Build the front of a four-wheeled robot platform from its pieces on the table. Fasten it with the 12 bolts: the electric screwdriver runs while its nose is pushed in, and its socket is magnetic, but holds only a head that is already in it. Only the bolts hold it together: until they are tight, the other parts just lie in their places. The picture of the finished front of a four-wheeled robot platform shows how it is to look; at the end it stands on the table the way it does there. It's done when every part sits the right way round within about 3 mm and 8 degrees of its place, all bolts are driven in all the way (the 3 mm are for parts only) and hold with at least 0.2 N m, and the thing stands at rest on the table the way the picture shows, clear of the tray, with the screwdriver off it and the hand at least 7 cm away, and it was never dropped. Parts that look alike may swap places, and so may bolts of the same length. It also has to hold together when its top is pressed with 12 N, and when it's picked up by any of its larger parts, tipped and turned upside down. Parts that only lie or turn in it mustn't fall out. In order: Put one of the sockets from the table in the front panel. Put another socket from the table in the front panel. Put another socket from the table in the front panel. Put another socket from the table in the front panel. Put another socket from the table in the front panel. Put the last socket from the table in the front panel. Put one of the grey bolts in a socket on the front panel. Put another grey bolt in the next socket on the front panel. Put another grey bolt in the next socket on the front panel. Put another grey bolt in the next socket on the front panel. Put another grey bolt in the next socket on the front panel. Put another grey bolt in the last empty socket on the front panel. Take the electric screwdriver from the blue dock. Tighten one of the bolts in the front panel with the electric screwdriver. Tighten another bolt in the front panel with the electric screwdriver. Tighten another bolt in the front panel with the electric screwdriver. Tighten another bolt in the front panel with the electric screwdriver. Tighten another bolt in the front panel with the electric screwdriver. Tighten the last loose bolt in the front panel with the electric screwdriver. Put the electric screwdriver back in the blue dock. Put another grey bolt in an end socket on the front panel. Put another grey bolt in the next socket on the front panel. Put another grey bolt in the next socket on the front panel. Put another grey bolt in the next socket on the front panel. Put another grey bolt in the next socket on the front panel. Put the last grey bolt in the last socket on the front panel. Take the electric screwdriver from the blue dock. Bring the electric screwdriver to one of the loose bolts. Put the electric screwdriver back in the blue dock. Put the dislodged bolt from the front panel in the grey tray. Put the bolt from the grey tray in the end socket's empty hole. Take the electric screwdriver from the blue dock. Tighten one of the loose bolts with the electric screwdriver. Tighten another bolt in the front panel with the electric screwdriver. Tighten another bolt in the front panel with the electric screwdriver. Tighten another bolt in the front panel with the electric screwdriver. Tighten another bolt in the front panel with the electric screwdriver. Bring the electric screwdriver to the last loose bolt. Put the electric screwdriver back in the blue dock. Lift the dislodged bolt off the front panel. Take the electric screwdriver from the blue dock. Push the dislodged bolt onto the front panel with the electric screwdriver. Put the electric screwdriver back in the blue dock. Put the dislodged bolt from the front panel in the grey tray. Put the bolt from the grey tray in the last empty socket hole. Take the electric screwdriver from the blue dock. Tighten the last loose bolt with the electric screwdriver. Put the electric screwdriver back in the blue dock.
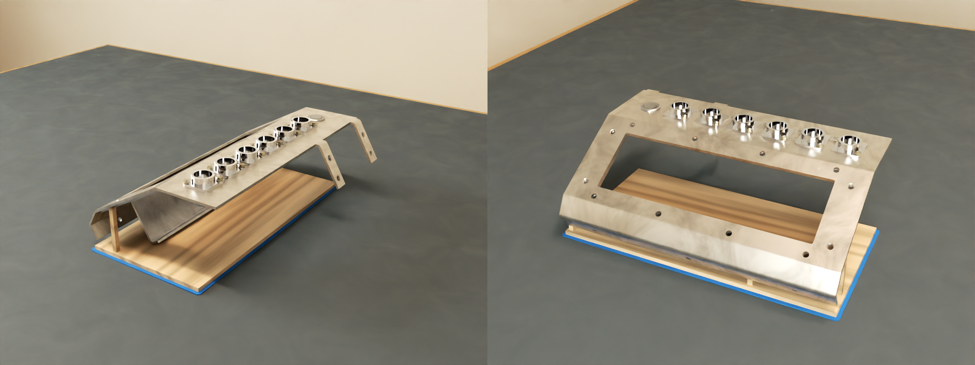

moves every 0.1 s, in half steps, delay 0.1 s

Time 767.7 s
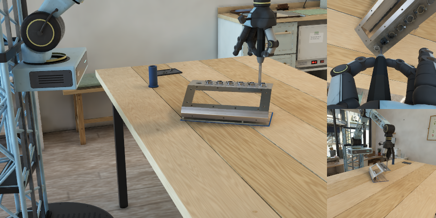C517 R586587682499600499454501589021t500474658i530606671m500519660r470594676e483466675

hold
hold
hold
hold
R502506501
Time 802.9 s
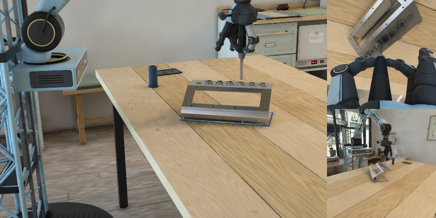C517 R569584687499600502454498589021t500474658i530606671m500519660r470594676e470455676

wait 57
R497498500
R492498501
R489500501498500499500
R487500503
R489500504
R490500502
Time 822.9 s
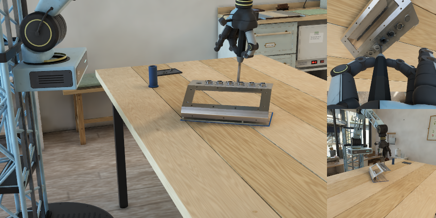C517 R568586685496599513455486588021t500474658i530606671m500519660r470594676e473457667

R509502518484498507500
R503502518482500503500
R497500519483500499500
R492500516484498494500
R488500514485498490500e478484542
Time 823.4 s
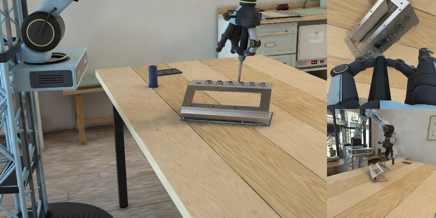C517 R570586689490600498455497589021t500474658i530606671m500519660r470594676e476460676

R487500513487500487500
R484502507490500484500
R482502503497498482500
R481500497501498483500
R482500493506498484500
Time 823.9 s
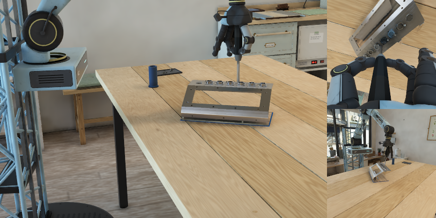C517 R566587692503599489454511588021t500474658i530606671m500519660r470594676e468455683

R485502490510498485500
R489502485513498487500
R494500482516500493500
R500500484516500500500
R510500488514500509500
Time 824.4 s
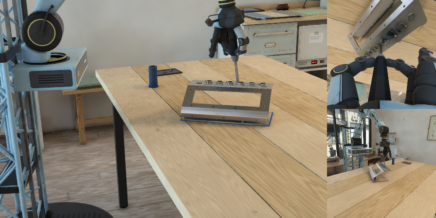C517 R563587689515599499455508589021t500474658i530606671m500519660r470594676e461449676

R518498494507498516500
R520500501499500517500
R515500507494500513500
R508500506496500507500
R503500503
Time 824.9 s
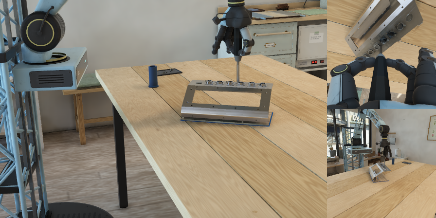C517 R566586688504600502454500589021t500474658i530606671m500519660r470594676e468453674

hold
hold
hold
hold
hold
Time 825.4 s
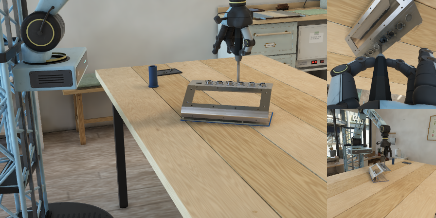C517 R567586689502600502454499589021t500474658i530606671m500519660r470594676e468454674

hold
hold
hold
hold
Rt500513494
hold
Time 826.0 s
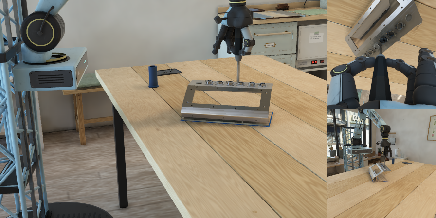C517 R567586689502600502454499589021t500474658i530606671m500519660r470594676e468454674

hold
hold
hold
hold
hold
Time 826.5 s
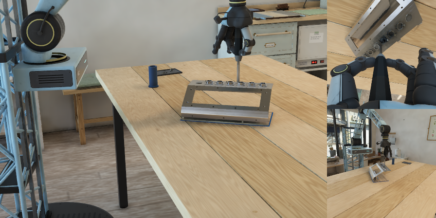C517 R567586689502600502454500589021t500474658i530606671m500519660r470594676e468454674

hold
hold
hold
hold
hold
hold
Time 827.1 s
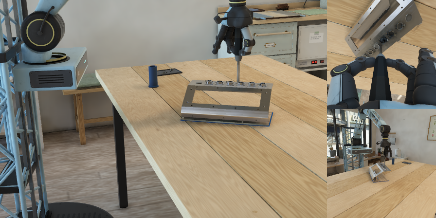C517 R567586689502600502454500589021t500474658i530606671m500519660r470594676e468454674

hold
hold
hold
hold
hold
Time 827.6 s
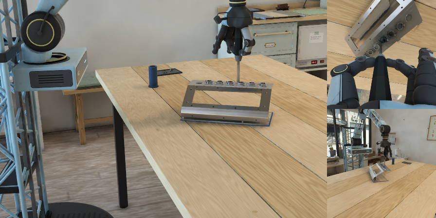C517 R567586689502600502454500589021t500474658i530606671m500519660r470594676e468454674

hold
hold
hold
hold
R498500499m500480490
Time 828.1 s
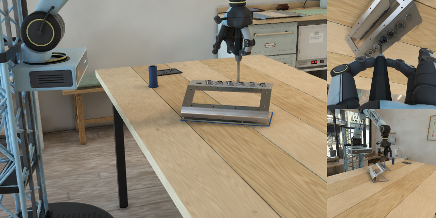C517 R567586689502600502454500589021t500474658i530606671m500519660r470594676e468454674

R497500497501500498500
R495500496504500495500
R492500494506500492500
R489500491509500489500
R486502488512500486500
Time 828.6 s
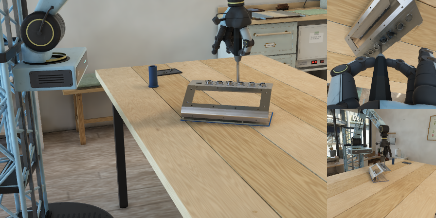C517 R566586688506600504454499589021t500474658i530606671m500519660r470594676e466452672

R485502487512500486500
R485504487512500486500
R486504488512500486500
R486504488512500486500
R489504491510500488500
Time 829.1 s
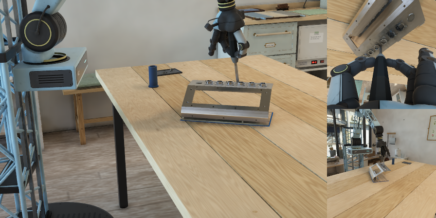C517 R562587685518597514454496589021t500474658i530606671m500519660r470594676e459447665

R490504494508500491500
R491504495508500491500
R491504495508500491500
R492504494508498491500
R492506494506498492500
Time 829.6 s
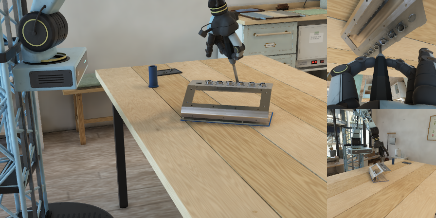C517 R559588683527594521454493588021t500474658i530606671m500519660r470594676e454445658

R494506492506500492500
R492506494508500491500
R492506494508500491500
R492506494508500491500
R492506494508500491500
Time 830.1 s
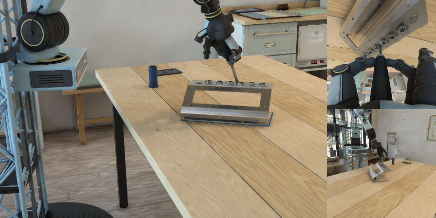C517 R557589682535590527452492588021t500474658i530606671m500519660r470594676e452445650

R491506495508500491500
R491508495508500491500m500480489
R494508495508500491500
R494508495508500491500
R494506495506500492500
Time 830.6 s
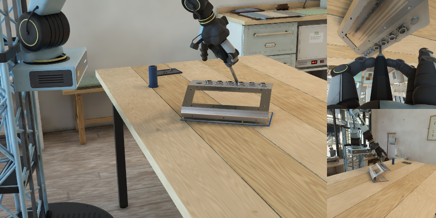C517 R555590680542585533452490587021t500474658i530606671m500519660r470594676e449447637

R497504497505498494500
hold
R503500503497500503500
R508496506494500508500
R511494512494500510500e513486563
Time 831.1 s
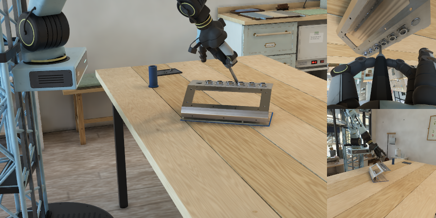C517 R554591679545582535451490587021t500474658i530606671m500519660r470594676e448449630

R514494509493500512500
R516492508490500512500e514492567
R517490514488500514500t500512494
R518492513487500515500e519498558
R520492514486500517500
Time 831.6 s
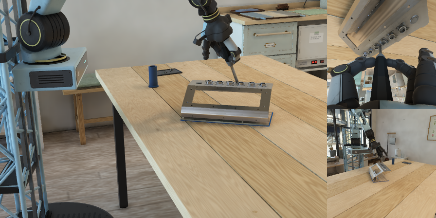C517 R557589682536589529452491587021t500474658i530606671m500519660r470594676e451446646

R520494514486502517500
R518494515485502518500
R520494514485500518500
R518494513486500517500
R517496511486502517500
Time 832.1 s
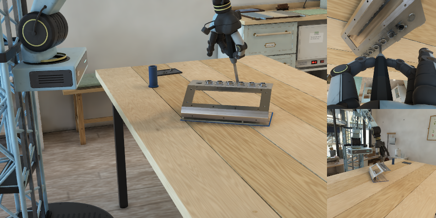C517 R562587685521596517453494588021t500474657i530606671m500519660r470594676e458447660

R517496511487502515500
R517496511488500514500
R514498509488500514500
R512498507490500512500
R510498506491500508500
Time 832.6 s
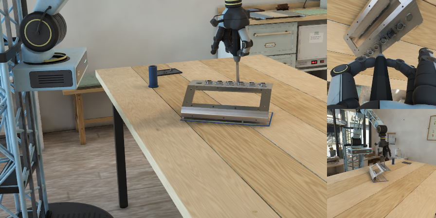C517 R565586688507600507454497589021t500474658i530606671m500519660r470594676e466452667

R506500505495500503500
hold
hold
hold
hold
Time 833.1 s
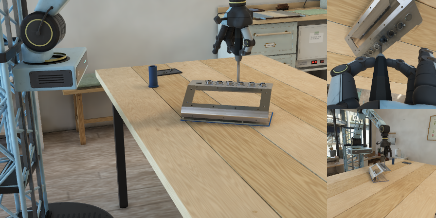C517 R567586689503600503454499589021t500474658i530606671m500519660r470594676e469454670

hold
hold
hold
hold
hold
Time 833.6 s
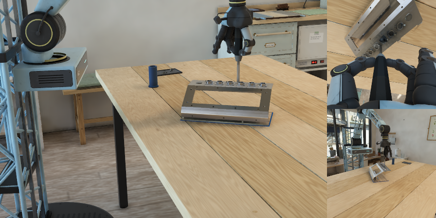C517 R567586689503600503454499589021t500474658i530606671m500519660r470594676e468454670

hold
hold
hold
hold
hold
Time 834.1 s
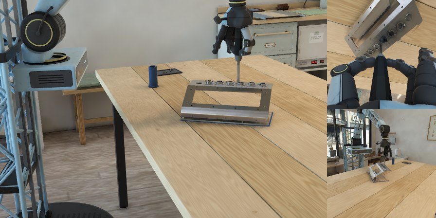C517 R567586689503600503454499589021t500474658i530606671m500519660r470594676e468454670

hold
hold
hold
hold
hold
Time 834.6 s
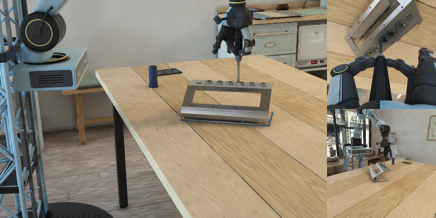C517 R567586689503600503454499589021t500474658i530606671m500519660r470594676e468454670

hold
hold
hold
hold
hold
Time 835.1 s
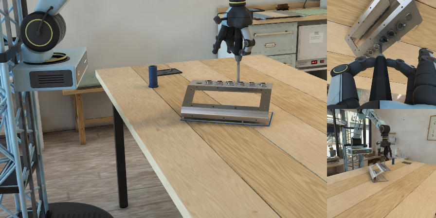C517 R567586689503600503454499589021t500474658i530606671m500519660r470594676e468454670

hold
hold
hold
hold
hold
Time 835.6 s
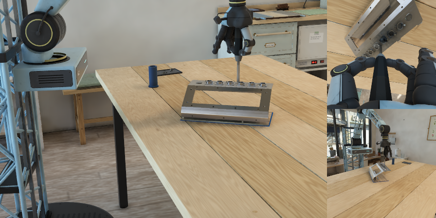C517 R567586689503600503454499589021t500474658i530606671m500519660r470594676e468454670

hold
hold
hold
hold
hold
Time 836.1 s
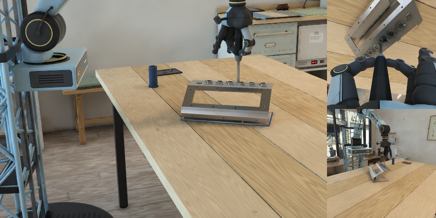C517 R567586689503600503454499589021t500474658i530606671m500519660r470594676e468454670

hold
R502500501
hold
hold
hold
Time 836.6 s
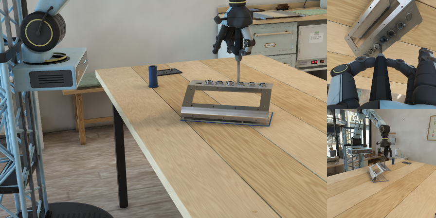C517 R567586689503600503454499589021t500474658i530606671m500519660r470594676e469454670

hold
hold
hold
hold
hold
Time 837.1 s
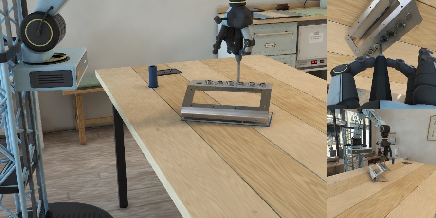C517 R567586689503600503454499589021t500474658i530606671m500519660r470594676e469454670

hold
R501502498
R501504498
R500506500
R500508500
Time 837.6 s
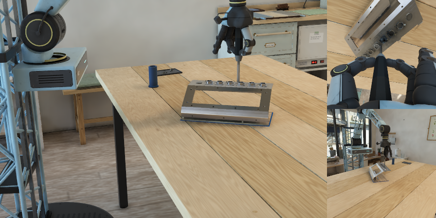C517 R567586689503600503454499589021t500474658i530606671m500519660r470594676e469454670

R500508500
R501508498
hold
hold
R500506500500500500500
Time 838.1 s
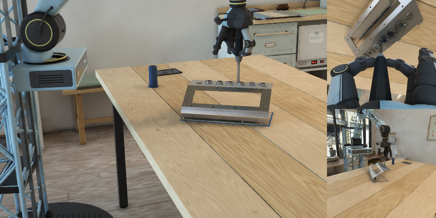C517 R567587689503600503454499589021t500474657i530606671m500519660r470594676e469454670

hold
hold
hold
R502506501
hold
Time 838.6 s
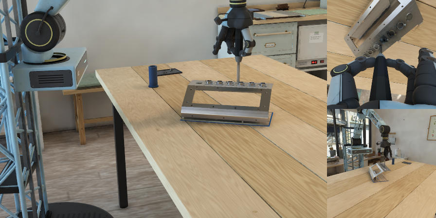C517 R567587689503600503454499589021t500474657i530606671m500519660r470594676e469454670

hold
hold
hold
R501506498500500500500
hold
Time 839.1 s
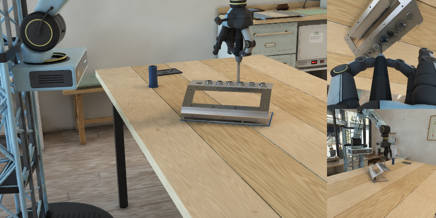C517 R567587689503600503454499589021t500474657i530606671m500519660r470594676e470454670

R500506500
R500506500
hold
R500506500
R500506500
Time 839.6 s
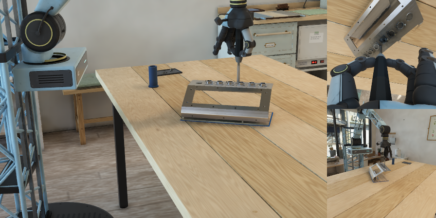C517 R567587689502600503454499589021t500474657i530606671m500519660r470594676e470455670

hold
R500506500
hold
R500508500
hold
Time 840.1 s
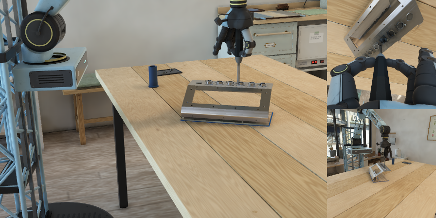C517 R567588689502600503454499589021t500474657i530606671m500519660r470594676e470455670

hold
Rt500512495
hold
hold
hold
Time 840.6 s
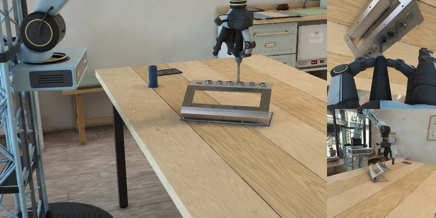C517 R567588689502600503454499589021t500474657i530606671m500519660r470594676e470455670

R500506500
hold
hold
hold
R501506498
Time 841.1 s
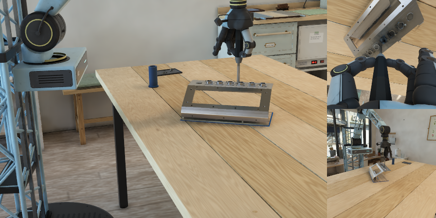C517 R567588689503600503454499589021t500474657i530606671m500519660r470594676e470455670

hold
hold
R500508500
hold
hold
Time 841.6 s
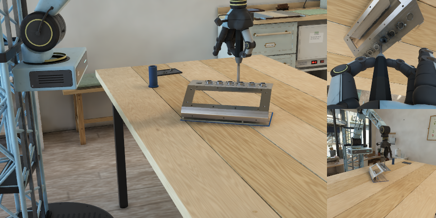C517 R567588689502600503454499589021t500474657i530606671m500519660r470594676e470455670

hold
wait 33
R500504500
R500498500
R500490500
R500482500
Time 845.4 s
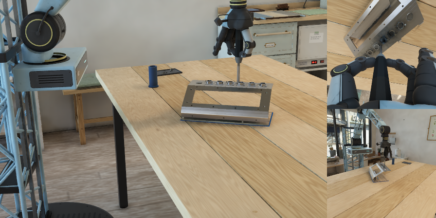C517 R567588689503600503454499589021t500474657i530606671m500519660r470594676e470455670

R497474500
R487474503501500498500
R478484505
R474496507
R472500508
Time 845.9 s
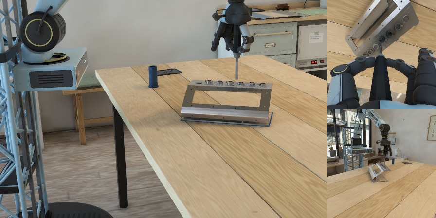C517 R565583689503600503454499589021t500474658i530606671m500519660r470594676e466452669

R478502505
R487500503
hold
hold
hold
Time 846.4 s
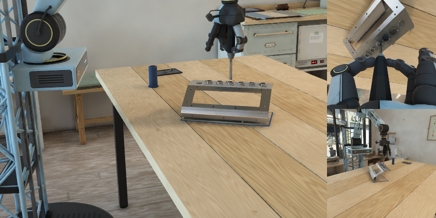C517 R560584690503600503454499589021t500474658i530606671m500519660r470594676e463450670

hold
hold
hold
hold
hold
hold
hold
hold
hold
hold
hold
hold
hold
hold
hold
hold
hold
hold
hold
hold
hold
hold
hold
Rt500513494
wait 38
R496498502
R492498504
R489498504501500498500
R487500503
R487500503
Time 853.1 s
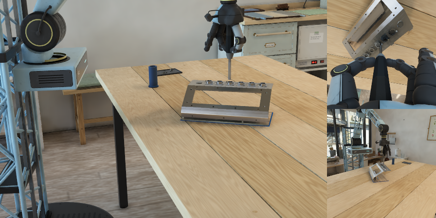C517 R559584691503600503454498589021t500474658i530606671m500519660r470594676e462449670

R490500502
R496500502
R498502499
R500502500
R500502500
